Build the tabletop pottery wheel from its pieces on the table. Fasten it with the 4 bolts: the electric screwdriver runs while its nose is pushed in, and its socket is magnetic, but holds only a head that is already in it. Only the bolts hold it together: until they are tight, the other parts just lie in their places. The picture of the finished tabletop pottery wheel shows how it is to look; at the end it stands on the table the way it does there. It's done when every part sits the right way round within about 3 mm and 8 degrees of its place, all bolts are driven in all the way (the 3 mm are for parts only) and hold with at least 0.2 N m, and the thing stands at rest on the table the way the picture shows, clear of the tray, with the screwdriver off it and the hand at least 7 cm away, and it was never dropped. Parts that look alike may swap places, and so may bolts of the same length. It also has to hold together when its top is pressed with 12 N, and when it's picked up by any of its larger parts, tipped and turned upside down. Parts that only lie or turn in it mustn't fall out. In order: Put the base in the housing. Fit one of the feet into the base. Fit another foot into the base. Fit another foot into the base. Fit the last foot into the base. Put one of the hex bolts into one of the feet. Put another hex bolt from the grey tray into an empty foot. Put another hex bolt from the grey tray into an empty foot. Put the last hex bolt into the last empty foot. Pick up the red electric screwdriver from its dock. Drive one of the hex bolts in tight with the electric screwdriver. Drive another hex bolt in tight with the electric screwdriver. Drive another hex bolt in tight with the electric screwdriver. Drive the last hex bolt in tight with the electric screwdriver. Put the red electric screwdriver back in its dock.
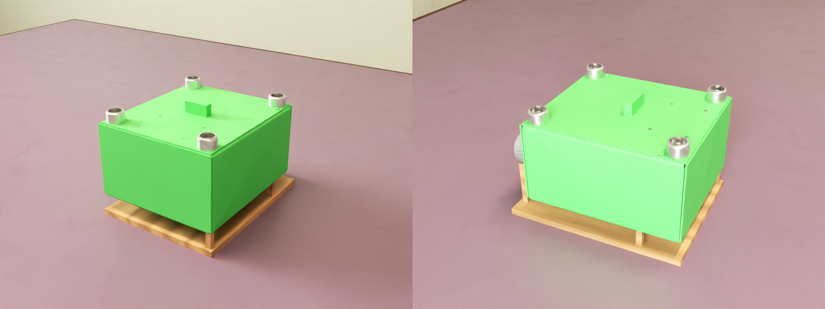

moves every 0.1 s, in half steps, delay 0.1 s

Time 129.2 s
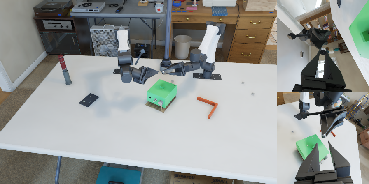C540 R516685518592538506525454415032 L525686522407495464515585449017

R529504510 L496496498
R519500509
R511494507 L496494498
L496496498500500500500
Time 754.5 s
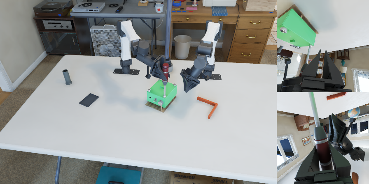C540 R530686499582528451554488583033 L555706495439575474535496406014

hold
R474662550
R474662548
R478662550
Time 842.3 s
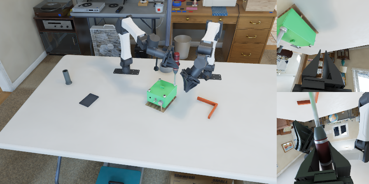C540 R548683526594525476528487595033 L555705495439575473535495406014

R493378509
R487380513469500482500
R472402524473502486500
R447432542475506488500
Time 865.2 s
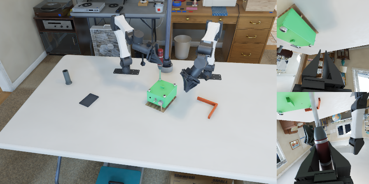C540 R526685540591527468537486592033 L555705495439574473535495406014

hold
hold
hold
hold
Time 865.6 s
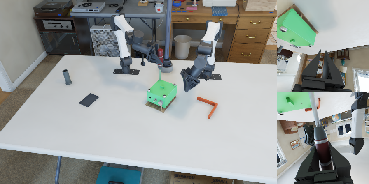C540 R526686540591527468537485592033 L555705495439574473535495406014

hold
hold
hold
hold
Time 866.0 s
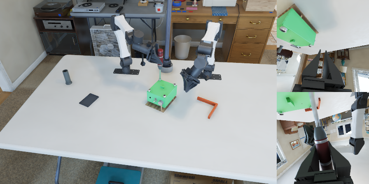C540 R526686540591527468537485592033 L555705495439574473535495406014

hold
hold
hold
hold
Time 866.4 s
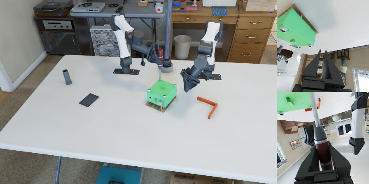C540 R526686540591527468537485592033 L555705495439574473535495406014

hold
hold
hold
hold
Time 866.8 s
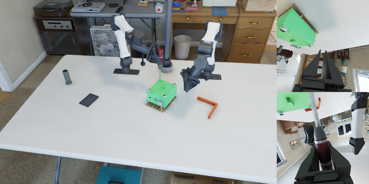C540 R526686540591527468537485592033 L555705495439574473535495406014

hold
hold
hold
hold
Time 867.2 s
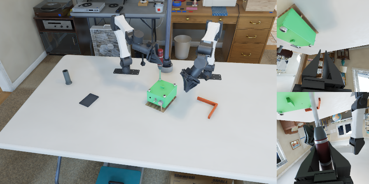C540 R526686540591527468537485592033 L555705495439574473535495406014

hold
hold
hold
hold
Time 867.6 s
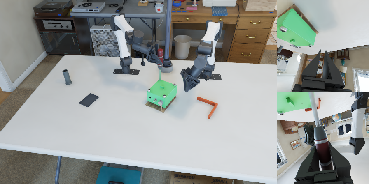C540 R526686540591527468537485592033 L555705495439574473535495406014

hold
hold
hold
hold
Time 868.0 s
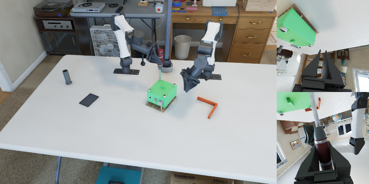C540 R526686540591527467537485592033 L555705495439574473535495406014

hold
hold
hold
hold
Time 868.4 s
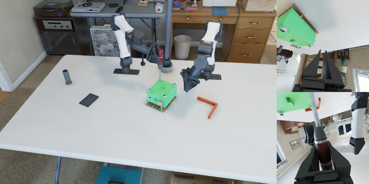C540 R526686540591527467537485592033 L555705495439574473535495406014

hold
hold
hold
hold
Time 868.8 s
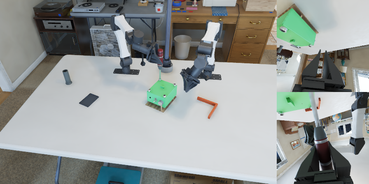C540 R526686540591527467537485592033 L555705495439574473535495406014

hold
hold
hold
hold
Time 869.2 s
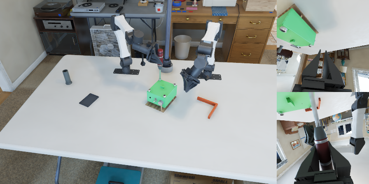C540 R526686540591527467537485591033 L555705495439574473535495406014

hold
hold
hold
hold
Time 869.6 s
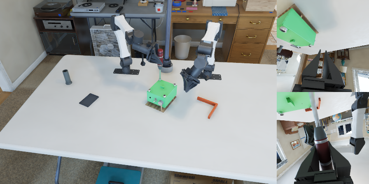C540 R526686540591527467537485591033 L555705495439574473535495406014

hold
hold
hold
hold
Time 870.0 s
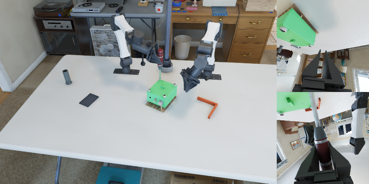C540 R526686540591527467537485591033 L555705495439574473535495406014

hold
hold
hold
hold
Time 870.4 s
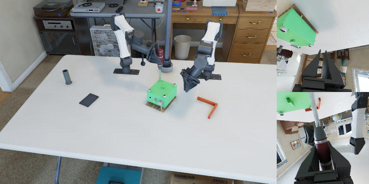C540 R526686540591527467537485591033 L555705495439574473535495406014

hold
hold
hold
hold
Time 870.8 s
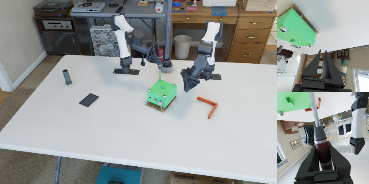C540 R526686540591527467538485591033 L555705495439574473535495406014

hold
hold
hold
hold
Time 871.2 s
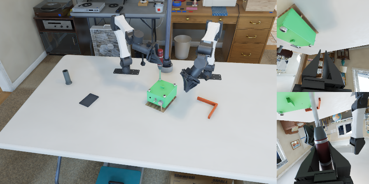C540 R526686540591527467538485591033 L555705495439574473535495406014

hold
hold
hold
hold
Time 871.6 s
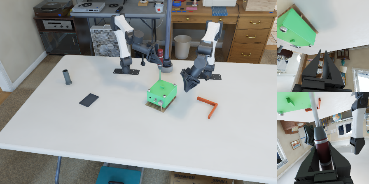C540 R526686540591527467538485591033 L555705495439574473535495406014

hold
hold
hold
hold
